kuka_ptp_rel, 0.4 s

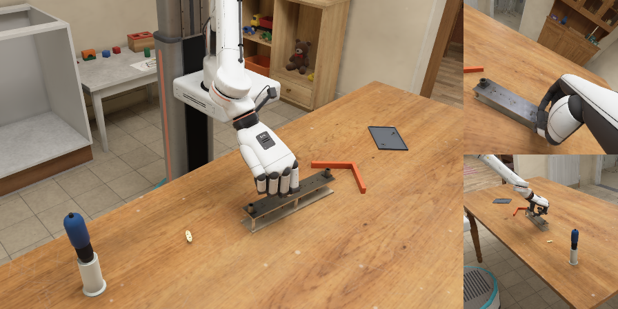R joints 40 27 107 -113 -35 111, 597 -297 67, 2 14 -99, 99 -13 0, 0, tips 24 56 154, 26 76 157, 9 62 97, -15 59 86, -30 57 78. Torso joints 448. Base. Camera 1113 -949 717, -61 58 -55, 68 73 1

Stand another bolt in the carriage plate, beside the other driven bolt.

PTP_REL {A1 -0.34, A2 0.13, A3 0.46, A4 0.71, A5 0.60, A6 -0.89}
GRIP(0.6)
SET_index({index_x 0.9, index_y -1.7, index_z -1.5})
SET_middle({middle_x 0.2, middle_y 1.0, middle_z -3.2})
SET_ring({ring_x 0.2, ring_y 0.8, ring_z -2.4})
SET_little({little_x -0.5, little_y 1.1, little_z -1.4})
